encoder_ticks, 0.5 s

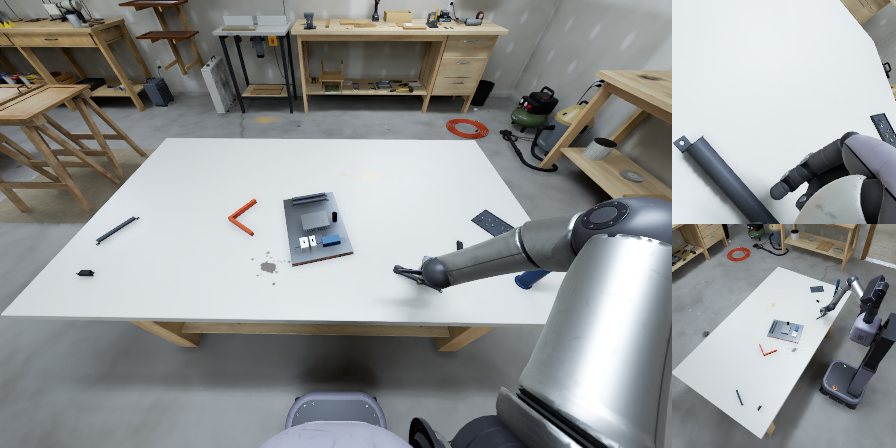R joints 122 36 9 115 36 38 -45, 462 -260 791, -5 3 -100, 89 -46 -6, 12, tips 13 22 105, 13 57 106, 5 37 62, -9 34 55. Torso joints 765. Base. Head 0 50. Camera 128 -2 1434, 65 0 -76, 0 -100 0
3436,2461,2147,3352,2456,2484,1541,12,13,22,105,13,57,106,5,37,62,-9,34,55,765,0,0,2048,2047,2612

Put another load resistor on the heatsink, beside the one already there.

3396,2464,2162,3334,2431,2492,1560,12,13,22,105,13,57,106,5,37,62,-9,34,55,765,0,0,2048,2048,2612
